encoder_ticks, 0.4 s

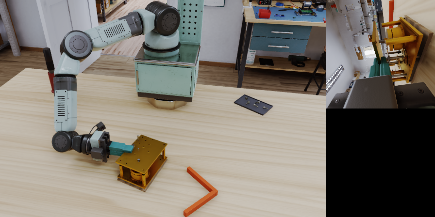R joints 46 91 32 72 36 81 -57, 472 -46 82, 1 100 -2, 3 -2 -100, 5. Camera 1126 196 719, -81 -16 -56, -19 98 0
2577,3084,2407,2868,2457,2972,1398,5

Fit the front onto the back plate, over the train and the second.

2575,3089,2408,2865,2457,2971,1391,0
